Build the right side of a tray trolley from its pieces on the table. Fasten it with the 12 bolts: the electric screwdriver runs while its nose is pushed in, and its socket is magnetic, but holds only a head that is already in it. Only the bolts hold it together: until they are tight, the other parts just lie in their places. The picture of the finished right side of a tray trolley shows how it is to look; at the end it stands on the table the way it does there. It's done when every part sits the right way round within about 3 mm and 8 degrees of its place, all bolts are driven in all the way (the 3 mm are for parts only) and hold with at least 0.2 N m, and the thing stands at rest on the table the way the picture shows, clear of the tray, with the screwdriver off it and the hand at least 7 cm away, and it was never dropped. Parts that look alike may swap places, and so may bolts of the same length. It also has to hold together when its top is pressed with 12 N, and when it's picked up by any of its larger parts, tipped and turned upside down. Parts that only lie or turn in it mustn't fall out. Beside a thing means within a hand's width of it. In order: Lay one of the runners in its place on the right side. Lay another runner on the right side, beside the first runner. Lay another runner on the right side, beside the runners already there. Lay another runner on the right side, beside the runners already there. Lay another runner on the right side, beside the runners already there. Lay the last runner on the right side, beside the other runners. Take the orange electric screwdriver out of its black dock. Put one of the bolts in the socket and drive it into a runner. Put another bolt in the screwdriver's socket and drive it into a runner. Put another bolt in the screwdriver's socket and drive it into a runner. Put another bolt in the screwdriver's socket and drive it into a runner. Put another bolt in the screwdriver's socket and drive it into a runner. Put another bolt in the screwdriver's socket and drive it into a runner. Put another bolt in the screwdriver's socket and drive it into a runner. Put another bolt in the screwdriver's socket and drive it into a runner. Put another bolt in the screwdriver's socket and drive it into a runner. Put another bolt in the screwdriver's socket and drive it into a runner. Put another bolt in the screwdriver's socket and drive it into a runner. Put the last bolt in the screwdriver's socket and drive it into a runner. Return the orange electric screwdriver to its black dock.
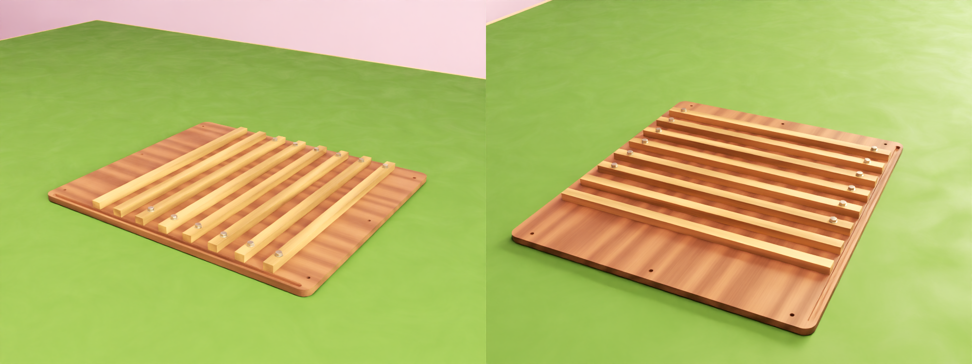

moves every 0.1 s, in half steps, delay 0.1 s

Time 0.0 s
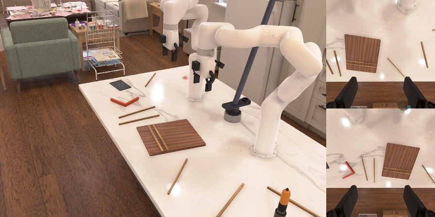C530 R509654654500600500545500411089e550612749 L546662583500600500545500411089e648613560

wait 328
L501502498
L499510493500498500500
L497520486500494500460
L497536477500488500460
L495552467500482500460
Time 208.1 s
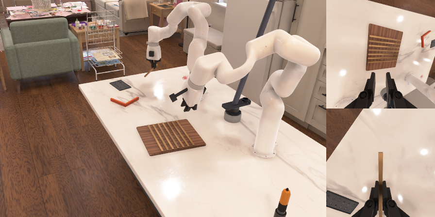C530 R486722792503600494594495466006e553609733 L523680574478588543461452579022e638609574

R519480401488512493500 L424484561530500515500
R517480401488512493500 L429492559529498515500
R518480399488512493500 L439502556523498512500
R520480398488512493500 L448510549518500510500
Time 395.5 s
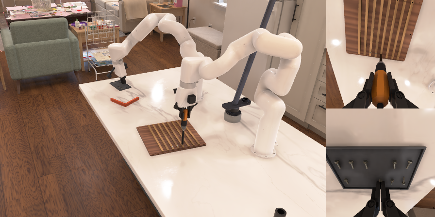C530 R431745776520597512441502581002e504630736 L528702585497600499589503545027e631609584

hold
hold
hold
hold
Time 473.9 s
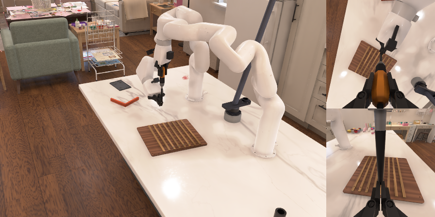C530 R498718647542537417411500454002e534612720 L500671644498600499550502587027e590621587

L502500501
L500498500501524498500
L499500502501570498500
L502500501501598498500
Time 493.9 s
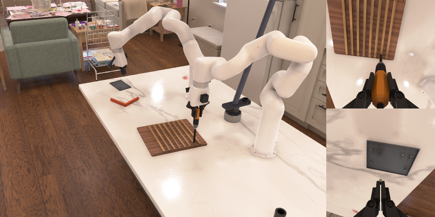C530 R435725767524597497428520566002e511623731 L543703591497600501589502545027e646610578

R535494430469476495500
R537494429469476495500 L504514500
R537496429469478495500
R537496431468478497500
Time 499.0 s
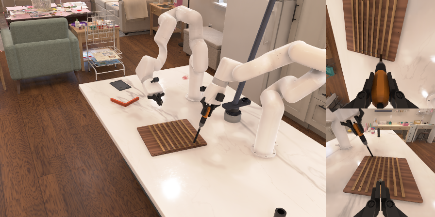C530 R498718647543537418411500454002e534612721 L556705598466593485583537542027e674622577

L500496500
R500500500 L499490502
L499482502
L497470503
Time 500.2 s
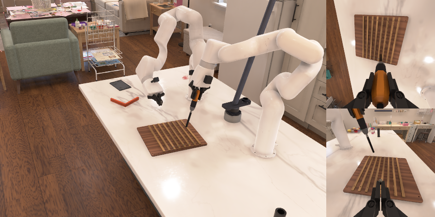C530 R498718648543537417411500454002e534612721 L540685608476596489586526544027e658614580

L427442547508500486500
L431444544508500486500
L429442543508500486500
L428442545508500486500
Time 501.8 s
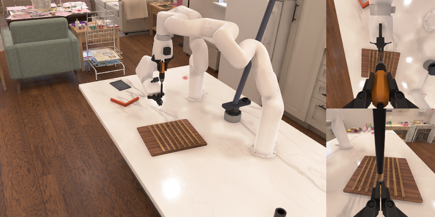C530 R497718648543537417411500454002e534612721 L499665645498600501589501545027e592621593

hold
hold
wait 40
L500502500
L500508500
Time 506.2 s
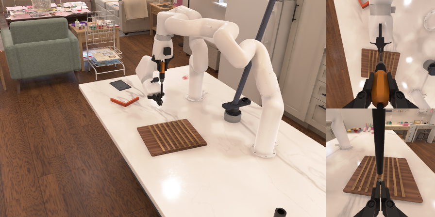C530 R498718648543537417411500454002e534612721 L499665645498600501589502545027e592621593

L500514500
L498518499
L498516499
L499512497
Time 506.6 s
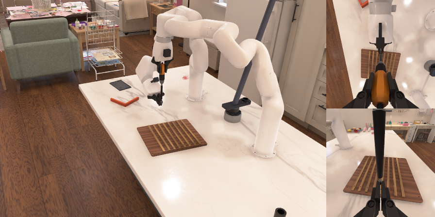C530 R498718648543537417411500454002e534612721 L499668645498600501589502545027e592621592

L501508498
L500504500
L502504501
L500502500
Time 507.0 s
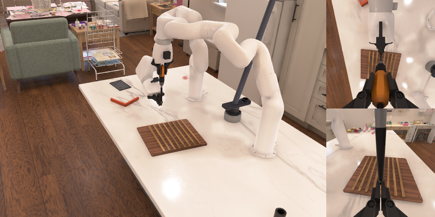C530 R498718648543537417411500454002e534612721 L499670644498600501589502545027e593620592

L500502500500480500500
L500502500501452498500
L500500500500428500500
L500500500498414499500
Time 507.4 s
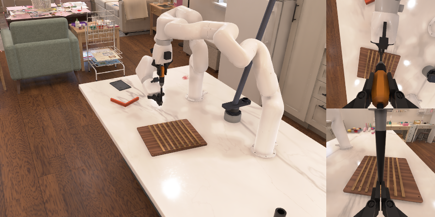C530 R498718648543537418411500454002e534612721 L499671644498600501581501559027e593620592

L500500500500422500500
L499500497500444500500
L501500498500490500500
L502500501498546499500
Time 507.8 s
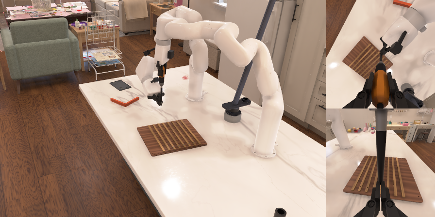C530 R498718647543537417411500454002e534612721 L499671644498600500538501592027e593620594

R500498500 L502500501498586499500
L500502500500606500500
L500502500500614500500
L500502500500614500500
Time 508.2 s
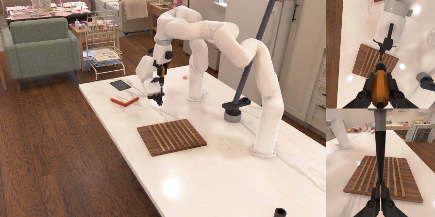C530 R498718648543537418411500454002e534612721 L499671644498600501586502550027e593620592

R500498500498500499500 L501502498500608500500
L501502498500598500500
L501502498500558500500
L500502500498512499500
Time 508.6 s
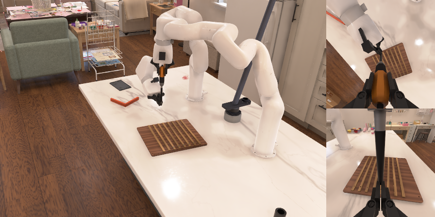C530 R498718647542537417411500454002e534612721 L499671644499600503599502484027e592620590

L500502500498462499500
L500504500500426500500
L501504498500412500500
L500502500498414499500
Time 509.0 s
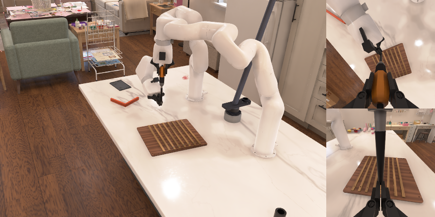C530 R498718647543537417411500454002e534612721 L499671644498600502600502503027e592620591

L500502500498438499500
L500504500
hold
L500502500500500500500
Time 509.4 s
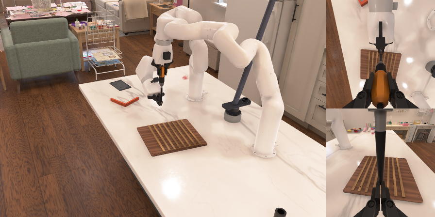C530 R498718647543537417411500454002e534612721 L499671644498600501589501545027e593620592

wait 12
L500500500
L500496500
L498492499
L498488499
L498486499
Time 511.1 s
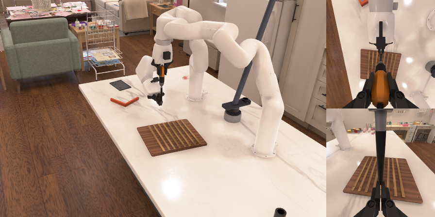C530 R497718647543537417411500454002e534612721 L499670644498600501589501545027e593620592

L498488499500500500500
L500494500
hold
hold
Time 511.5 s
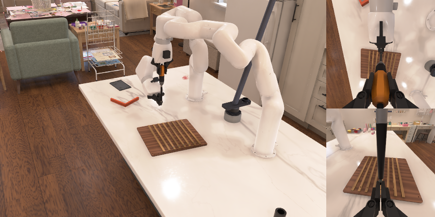C530 R497718648543537417411500454002e534612721 L499669644498600501589501545027e592621592

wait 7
L500498500
hold
hold
L500500500
hold
L500504500
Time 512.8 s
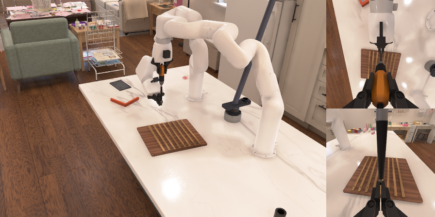C530 R498718648543537417411500454002e534612721 L499669644498600501589501545027e592621592

L499506502
L500506500
L500504500
hold
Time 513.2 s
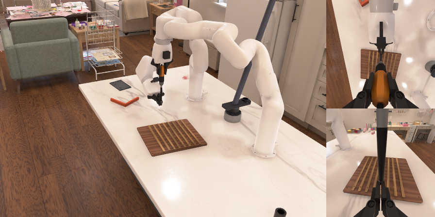C530 R498718648543537417411500454002e534612721 L499670644498600501589501545027e592621592

L502502501500496500500
L502502501500474500500
L502500501500446500500
L500500500500422500500
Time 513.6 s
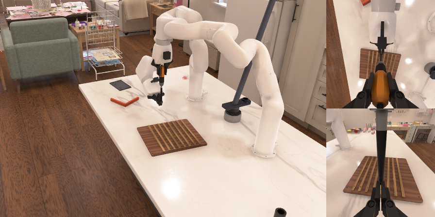C530 R498718648543537417411500454002e534612721 L499671644498600501582501557027e593620592

L500500500500412500500
L500502500500428500500
L499500502500456500500
L499500502500510500500
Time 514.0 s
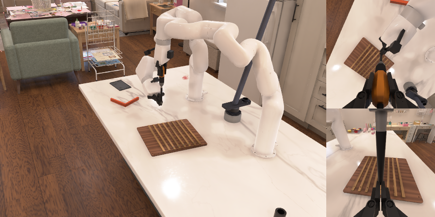C530 R498718648543537417411500454002e534612721 L499671644498600500543501590027e593620593

L500500500500558500500
L500500500500592500500
L498502499500608500500
L500502500500616500500
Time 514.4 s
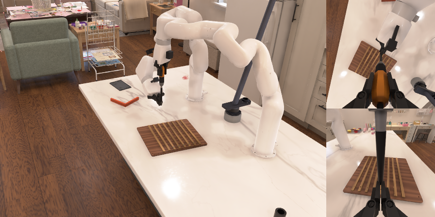C530 R498718648543537417411500454002e534612721 L499671645498600500570501571027e593621593

L501502498500614500500
L501500498500606500500
L498500499500588500500
hold
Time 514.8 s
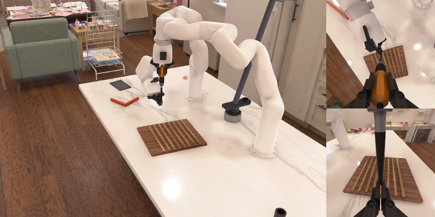C530 R498718647543537417411500454002e534612721 L499671645499600502600501496027e591621591

L500498500500496500500
L502498501499452502500
L500498500499420502500
L500498500500414500500
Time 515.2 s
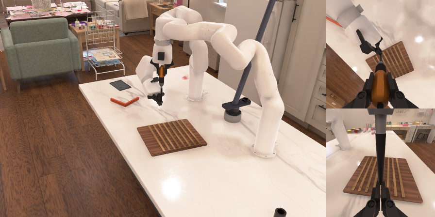C530 R498718648543537417411500454002e534612721 L499671645499600502600501500027e592621591

L500498500500422500500
L502500501499452502500
hold
L498500499500498500500
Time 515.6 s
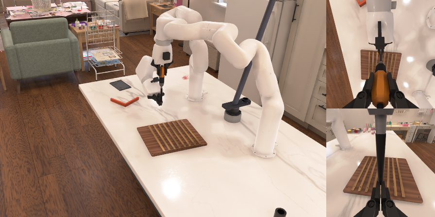C530 R498718648543537417411500454002e534612721 L499671645498600501590502544027e593620592

L496498498
hold
hold
L500498500
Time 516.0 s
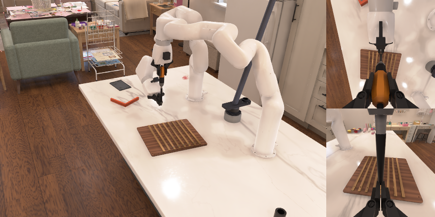C530 R497718648543537417411500454002e534612721 L499671645498600501589501545027e592621592

hold
hold
hold
hold
hold
hold
L500498500500498500500
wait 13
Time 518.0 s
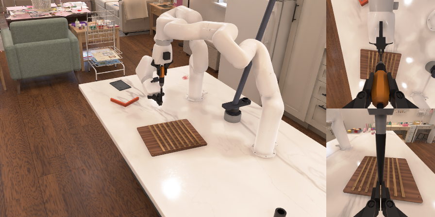C530 R498718648543537417411500454002e534612721 L499671645498600501589501546027e592621592

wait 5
R500502500500500500514
R500502500500500500505
hold
hold
hold
R499500502
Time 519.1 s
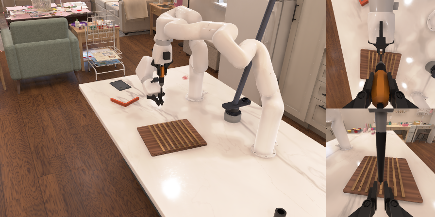C530 R498718648543537417411500454010e533612721 L499671645498600501589501546027e592621592

R496500509
R489500526 L500498500
R480500541 L500496500
R470500559502500501500 L500494500
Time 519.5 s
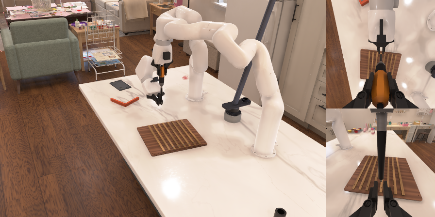C530 R497718650543537417411500454011e533612721 L499671645498600501589501546027e592621592

R465500570505500498500 L501492498
R460500577509502495500 L508492491
R458502578514504493500 L518494479
R457504573521504492500 L530500467
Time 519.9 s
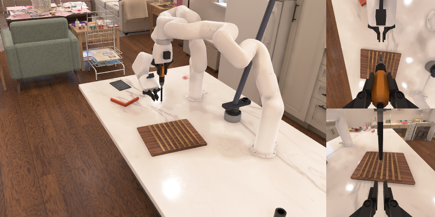C530 R488718666542540418410504456011e531613725 L500670643498600501589501546027e595619591

R458504567527506488500 L542508457
R458504562530508487500 L557510444
R459504560532512486500 L566512433
R462504558534512486500 L569514427
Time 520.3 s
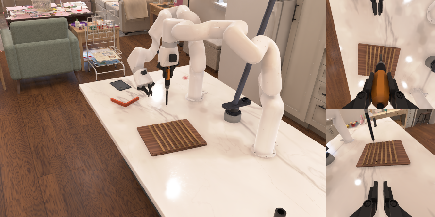C530 R480719679541550424409518462011e530613727 L509671635498600501589501545027e605613587

R461504559535512489500 L573516427
R462504558533512490500 L571514431
R464504558533514490500 L570516428
R463502560533516490500 L567516426
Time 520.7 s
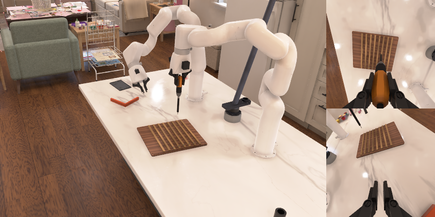C530 R471720693540565435409535480011e530613728 L526675618498600501589502545027e631609583

R464502558533516490500 L567514426e580504487
R461506559534518491500 L570516430
R460506561534518493500 L567520435
R460506561533518495500 L559524445
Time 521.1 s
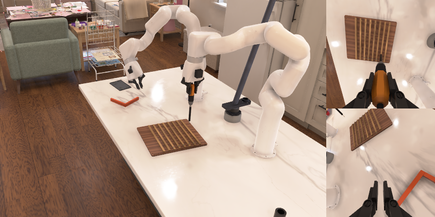C530 R463721706537577448410544501011e528614728 L540679603498600501589501545027e648611581

R462506562533520495500 L545532452
R463506560532520496500 L530540467
R462504562532520496500 L520544478
R462504562532520496500 L509540489
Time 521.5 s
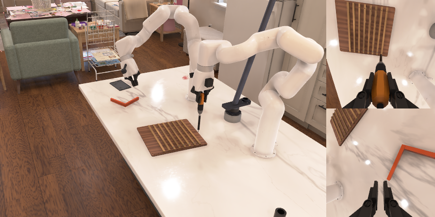C530 R456722718534585460413545522011e526615728 L548686594498600501589501545027e655613581

R461504559531520498500 L502532496
R460504561530522500500 L500524500
R463504560530522500500 L499512502
R461502559530522502500
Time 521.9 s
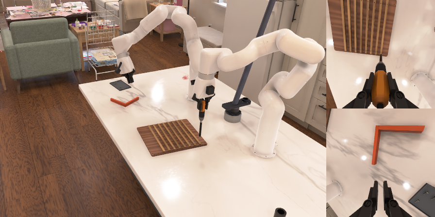C530 R448723731530592476420539545011e522617728 L550693592498600501589501546027e655613581

R459502559531524505500
R460502561531524505500
R464504558529522504500
R464504563528522506500
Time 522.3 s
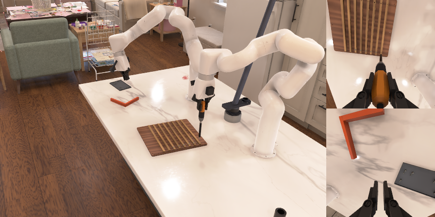C530 R439723744526596492429525566011e518619728 L549694593498600501589501545027e655613581

R466508559527522507500
R470516548524518506500
R477526534517512505500
R483528523511508505500
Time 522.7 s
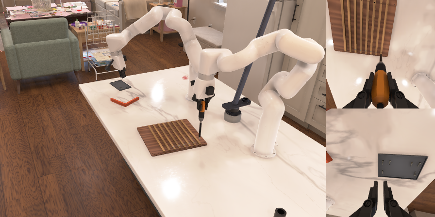C530 R431726757522597508441507580011e512623727 L549694593498600501589501545027e655613581

R491526516507506503500
R498522506
R500516500
R500508500
